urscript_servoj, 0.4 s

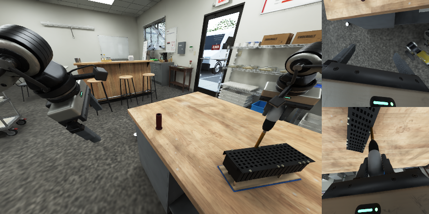R joints 126 42 -119 86 -88 80 -110, 560 -298 274, 36 -22 -91, 52 86 0, 34. L joints 97 76 -58 134 -83 103 -1, 347 280 289, 42 0 -91, -78 -51 -36, 108. Torso joints 334. Base. Camera 129 22 477, 86 22 -45, 24 -97 0
servoj([2.2042, 0.7370, -2.0762, 1.4983, -1.5319, 1.4028, -1.9210]) # right
rq_move(175) # right
servoj([1.6858, 1.3276, -1.0176, 2.3460, -1.4550, 1.7950, -0.0185]) # left
rq_move(5) # left
set_torso([0.334])
set_base([0.000, 0.000, 0.0000])

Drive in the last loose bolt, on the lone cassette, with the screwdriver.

servoj([2.2340, 0.6971, -2.0440, 1.5182, -1.4989, 1.4552, -1.8729]) # right
rq_move(198) # right
servoj([1.6851, 1.3297, -1.0176, 2.3472, -1.4550, 1.7934, -0.0194]) # left
set_base([0.000, 0.000, 0.0004])
